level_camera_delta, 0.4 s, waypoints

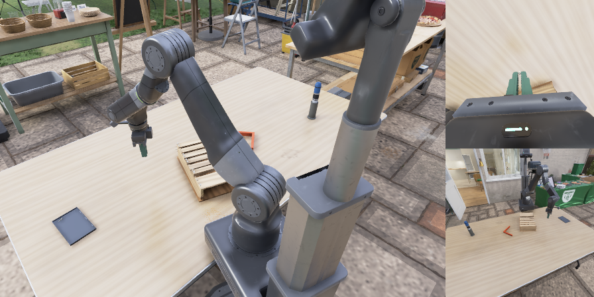R -314 740 939, 0 100 2, -11 -1 99, 6. Base. Camera 1645, 0 61 79, 100 0 0

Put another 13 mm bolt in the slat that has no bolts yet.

R547498537493439519494 B500500500
